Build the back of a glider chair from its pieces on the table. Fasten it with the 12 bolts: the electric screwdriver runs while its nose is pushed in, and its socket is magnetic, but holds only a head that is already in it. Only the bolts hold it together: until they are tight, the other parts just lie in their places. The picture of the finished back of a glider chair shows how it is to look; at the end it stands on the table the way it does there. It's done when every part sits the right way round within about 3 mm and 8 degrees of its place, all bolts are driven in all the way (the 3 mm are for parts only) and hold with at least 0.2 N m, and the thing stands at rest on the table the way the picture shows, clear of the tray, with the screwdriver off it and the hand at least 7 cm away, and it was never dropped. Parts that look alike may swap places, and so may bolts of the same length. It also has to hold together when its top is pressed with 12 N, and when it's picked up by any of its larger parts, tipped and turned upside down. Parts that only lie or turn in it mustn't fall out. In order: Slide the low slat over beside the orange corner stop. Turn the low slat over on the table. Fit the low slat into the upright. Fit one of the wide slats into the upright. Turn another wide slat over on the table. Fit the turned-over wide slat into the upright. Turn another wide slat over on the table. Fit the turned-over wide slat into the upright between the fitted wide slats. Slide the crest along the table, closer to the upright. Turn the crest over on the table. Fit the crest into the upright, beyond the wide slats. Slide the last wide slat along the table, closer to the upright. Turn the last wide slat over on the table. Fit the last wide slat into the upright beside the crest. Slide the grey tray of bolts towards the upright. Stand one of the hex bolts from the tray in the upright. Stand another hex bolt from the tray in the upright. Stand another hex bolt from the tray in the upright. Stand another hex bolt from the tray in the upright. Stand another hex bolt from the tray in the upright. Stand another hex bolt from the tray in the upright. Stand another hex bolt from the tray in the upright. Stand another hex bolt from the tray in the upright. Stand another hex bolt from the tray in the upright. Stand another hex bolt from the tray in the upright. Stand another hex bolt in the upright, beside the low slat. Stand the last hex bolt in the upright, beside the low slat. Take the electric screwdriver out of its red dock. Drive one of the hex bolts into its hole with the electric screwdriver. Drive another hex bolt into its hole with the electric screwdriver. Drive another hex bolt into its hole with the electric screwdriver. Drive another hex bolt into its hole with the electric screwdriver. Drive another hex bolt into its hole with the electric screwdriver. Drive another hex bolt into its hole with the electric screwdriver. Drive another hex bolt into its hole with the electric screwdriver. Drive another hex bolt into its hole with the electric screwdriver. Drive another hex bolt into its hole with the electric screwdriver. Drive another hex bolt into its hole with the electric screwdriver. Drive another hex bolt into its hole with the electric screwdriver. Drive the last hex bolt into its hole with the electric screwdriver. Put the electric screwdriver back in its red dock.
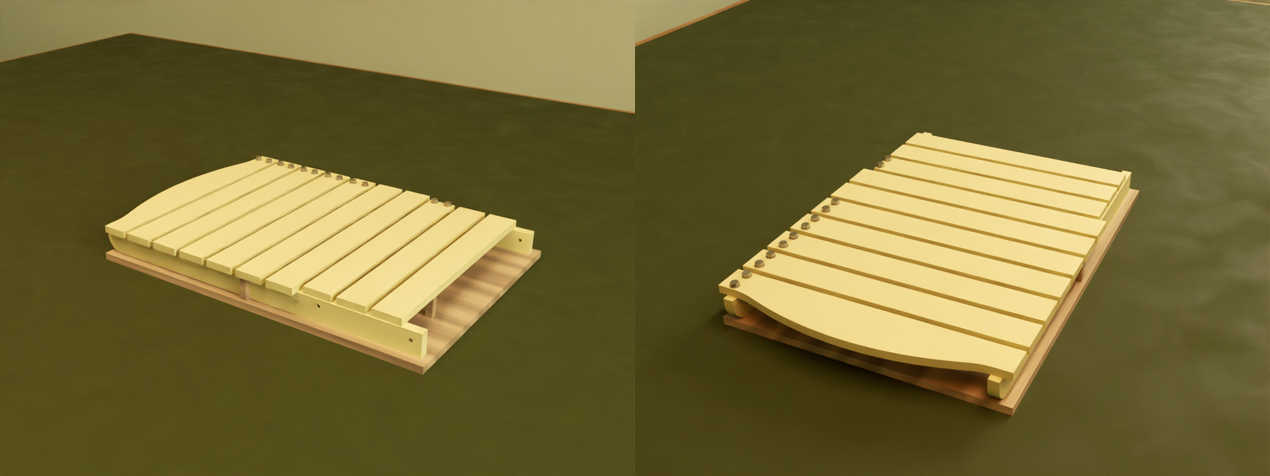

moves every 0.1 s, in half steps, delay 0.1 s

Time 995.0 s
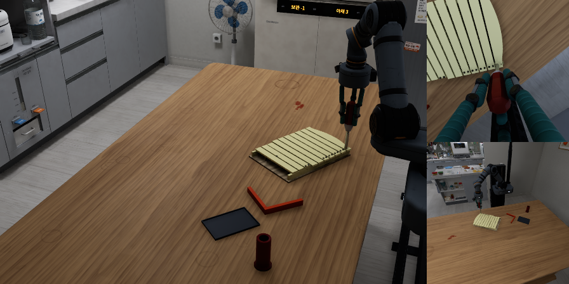C530 R616700640502600502541498591032e618596588

hold
hold
hold
R499514501
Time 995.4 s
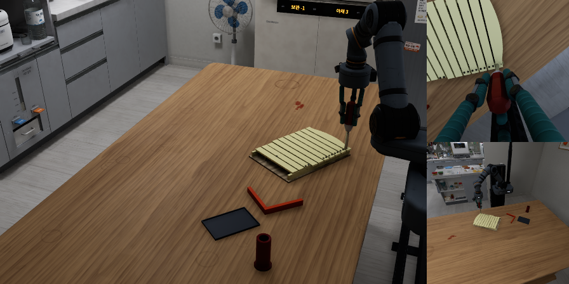C530 R616700640501600502541498591032e618597588

hold
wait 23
R499512501
R497510500
R497504500
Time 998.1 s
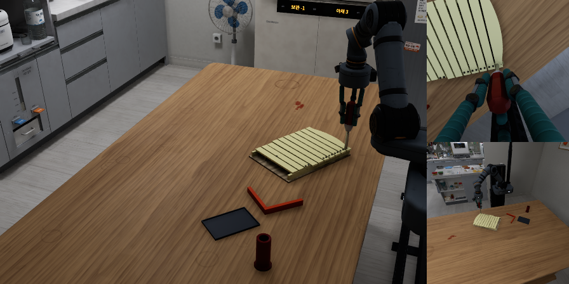C530 R616700640501600501541498591032e618597589

R499500501500500500500
R496496504496500498500
R493498510493500496500
R491500514490500493500
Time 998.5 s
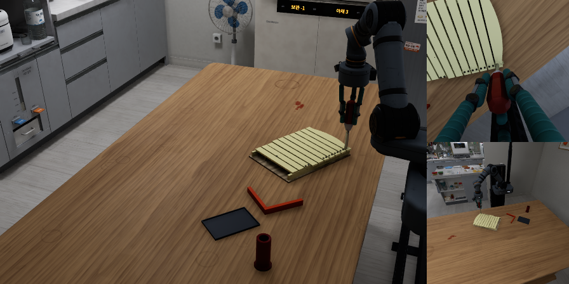C530 R616699641502600500541499591032e617597589

R490502515490500493500
R488502517489500491500
R487502518487500493500
R488502519487500493500
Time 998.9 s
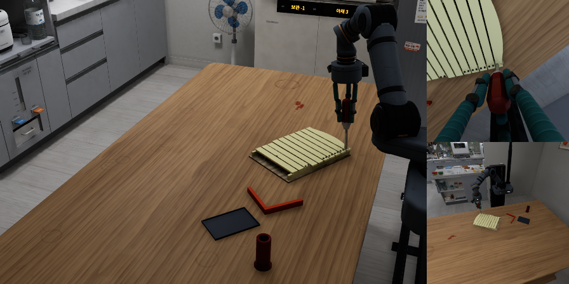C530 R614699643510599490541505591032e614602597

R488502519489500491500
R487502518490500493500
R488502517490500493500
R490502512490500495500
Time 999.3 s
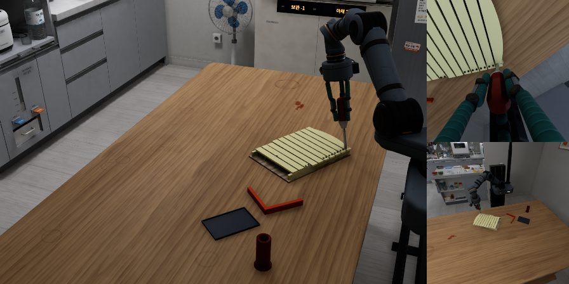C530 R611700647518596480542511590032e611610608

R493500507492500497500
R494498503496500498500
R496496501497500500500
R497492500497502500500
